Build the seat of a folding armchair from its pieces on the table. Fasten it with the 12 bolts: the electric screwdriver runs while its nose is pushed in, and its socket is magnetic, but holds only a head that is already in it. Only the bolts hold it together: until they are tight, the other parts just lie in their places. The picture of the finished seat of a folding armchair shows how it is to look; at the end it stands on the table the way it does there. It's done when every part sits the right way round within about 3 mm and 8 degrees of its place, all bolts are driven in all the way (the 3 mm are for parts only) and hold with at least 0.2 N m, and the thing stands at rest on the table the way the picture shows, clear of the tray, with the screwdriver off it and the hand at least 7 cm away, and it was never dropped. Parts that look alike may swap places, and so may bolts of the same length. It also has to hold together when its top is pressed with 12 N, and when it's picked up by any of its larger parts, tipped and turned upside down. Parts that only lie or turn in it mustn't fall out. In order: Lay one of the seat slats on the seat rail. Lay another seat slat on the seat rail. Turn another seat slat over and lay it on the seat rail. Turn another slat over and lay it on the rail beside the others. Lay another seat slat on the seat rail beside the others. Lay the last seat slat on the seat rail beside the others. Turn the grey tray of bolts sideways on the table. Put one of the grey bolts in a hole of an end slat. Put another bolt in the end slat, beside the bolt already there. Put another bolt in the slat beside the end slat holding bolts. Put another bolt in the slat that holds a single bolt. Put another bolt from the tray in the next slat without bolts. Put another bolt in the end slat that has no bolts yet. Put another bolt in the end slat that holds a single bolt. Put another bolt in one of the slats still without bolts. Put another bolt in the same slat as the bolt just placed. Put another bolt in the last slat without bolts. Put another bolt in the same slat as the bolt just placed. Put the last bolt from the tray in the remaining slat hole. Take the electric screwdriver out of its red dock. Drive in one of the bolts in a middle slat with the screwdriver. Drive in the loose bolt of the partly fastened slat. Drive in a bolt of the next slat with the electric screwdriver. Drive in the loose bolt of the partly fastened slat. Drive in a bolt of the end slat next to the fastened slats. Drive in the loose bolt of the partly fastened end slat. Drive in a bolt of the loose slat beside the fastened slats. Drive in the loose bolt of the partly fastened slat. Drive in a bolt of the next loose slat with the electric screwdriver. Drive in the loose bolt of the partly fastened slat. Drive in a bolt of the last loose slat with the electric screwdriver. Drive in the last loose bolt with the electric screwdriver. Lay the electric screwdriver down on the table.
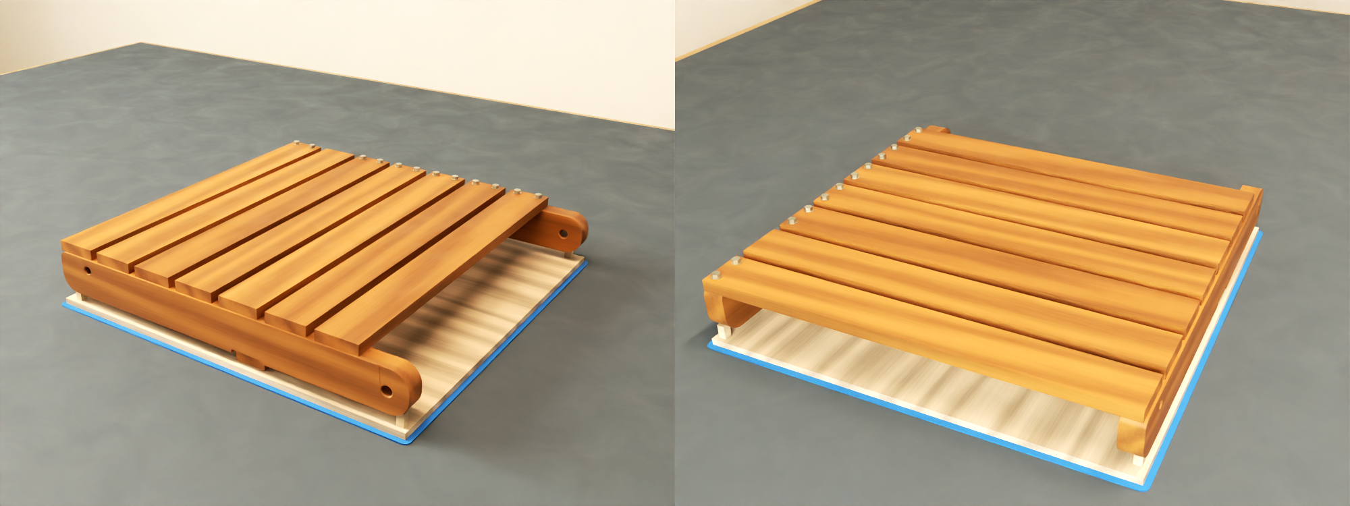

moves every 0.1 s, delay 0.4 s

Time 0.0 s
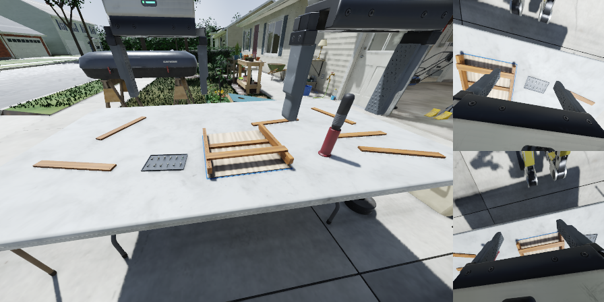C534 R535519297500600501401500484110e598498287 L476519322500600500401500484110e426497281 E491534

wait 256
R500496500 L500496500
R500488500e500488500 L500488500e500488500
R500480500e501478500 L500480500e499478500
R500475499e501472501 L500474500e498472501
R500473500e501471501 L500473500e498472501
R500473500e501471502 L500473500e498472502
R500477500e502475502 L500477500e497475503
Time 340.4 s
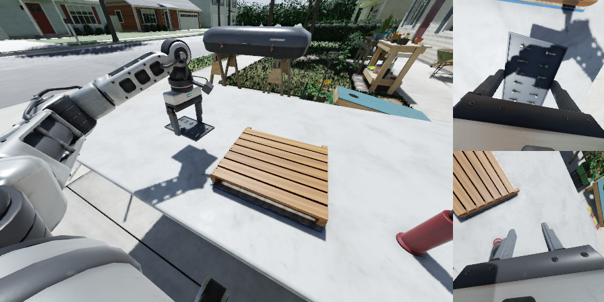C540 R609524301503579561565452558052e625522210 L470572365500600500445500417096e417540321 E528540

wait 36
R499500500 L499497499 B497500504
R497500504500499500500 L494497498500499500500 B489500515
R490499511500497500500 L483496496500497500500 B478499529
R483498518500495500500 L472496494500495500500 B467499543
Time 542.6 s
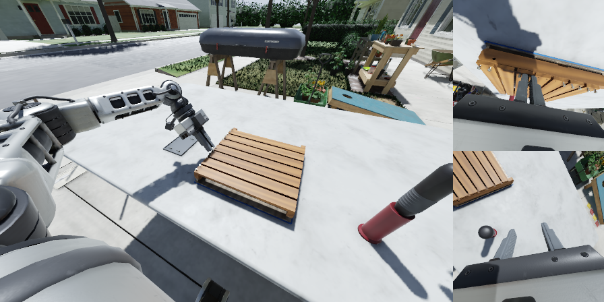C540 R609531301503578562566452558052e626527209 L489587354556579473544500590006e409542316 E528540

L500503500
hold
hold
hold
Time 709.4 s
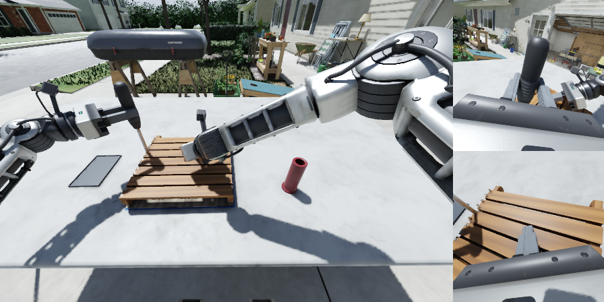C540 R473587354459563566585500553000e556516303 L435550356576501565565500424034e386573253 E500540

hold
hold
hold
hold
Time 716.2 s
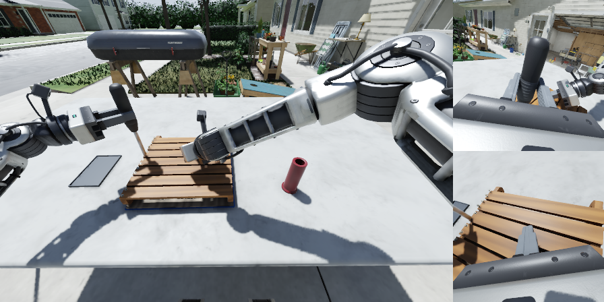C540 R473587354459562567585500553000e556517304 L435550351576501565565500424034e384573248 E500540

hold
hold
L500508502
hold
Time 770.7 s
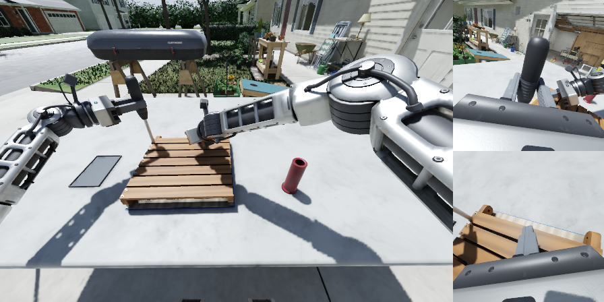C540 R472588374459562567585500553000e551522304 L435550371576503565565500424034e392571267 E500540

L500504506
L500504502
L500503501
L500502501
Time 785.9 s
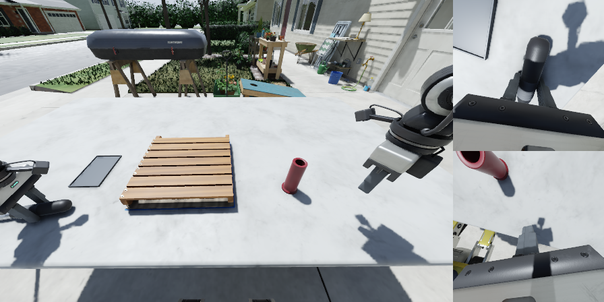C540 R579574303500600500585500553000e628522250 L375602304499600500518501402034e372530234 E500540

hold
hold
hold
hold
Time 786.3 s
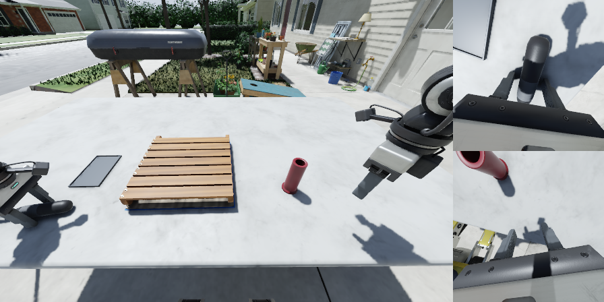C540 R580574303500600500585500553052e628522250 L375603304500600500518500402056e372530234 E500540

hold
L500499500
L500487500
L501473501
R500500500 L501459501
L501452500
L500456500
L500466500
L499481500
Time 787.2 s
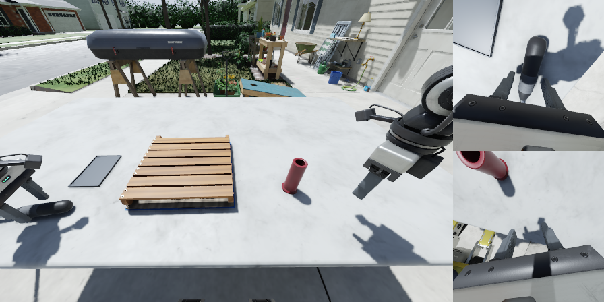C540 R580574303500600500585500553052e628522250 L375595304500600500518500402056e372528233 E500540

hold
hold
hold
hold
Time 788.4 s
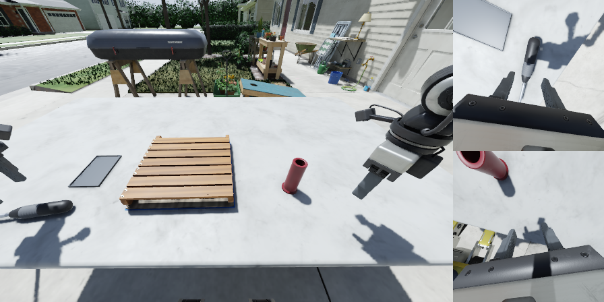C540 R579574303500600500585500553052e628522250 L375578304500600500518500402056e372525232 E500540

done
